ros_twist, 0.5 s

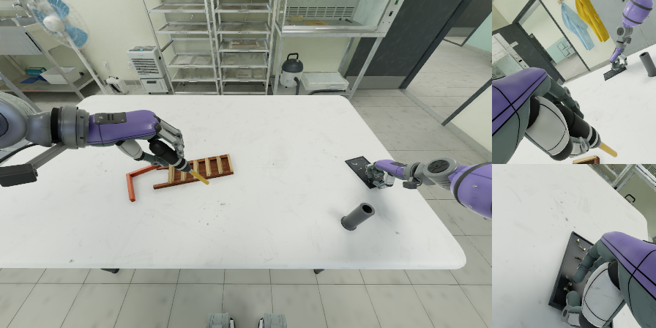R 528 -495 769, 4 1 -100, 98 19 4, 6, tips 18 32 107, 18 62 108, 6 44 74, -10 40 66. L 407 161 1046, 18 -33 -93, -45 81 -37, 22, tips 15 -24 125, 24 -62 125, 6 -61 126, -10 -43 56. Base. Head 0 50. Camera 164 0 1308, 64 0 -77, 0 -100 0

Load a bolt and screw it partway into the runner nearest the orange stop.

right_twist: {linear: {x: 0.001, y: 0.001, z: -0.021}, angular: {x: 0.00, y: 0.00, z: 0.00}}
right_gripper: {position: 0.006}
right_thumb: {thumb_x: 0.000, thumb_y: 0.000, thumb_z: 0.000}
right_index: {index_x: 0.000, index_y: 0.000, index_z: 0.000}
right_middle: {middle_x: 0.000, middle_y: 0.000, middle_z: 0.000}
right_ring: {ring_x: 0.000, ring_y: 0.000, ring_z: 0.000}
left_twist: {linear: {x: 0.000, y: 0.000, z: 0.000}, angular: {x: 0.00, y: 0.00, z: 0.00}}
left_gripper: {position: 0.007}
left_thumb: {thumb_x: 0.000, thumb_y: 0.000, thumb_z: 0.000}
left_index: {index_x: 0.000, index_y: 0.000, index_z: 0.000}
left_middle: {middle_x: 0.000, middle_y: 0.000, middle_z: 0.000}
left_ring: {ring_x: 0.000, ring_y: 0.000, ring_z: 0.000}
cmd_vel: {linear: {x: 0.000, y: 0.000}, angular: {z: 0.000}}
head: {pan: 0.00, tilt: 0.00}
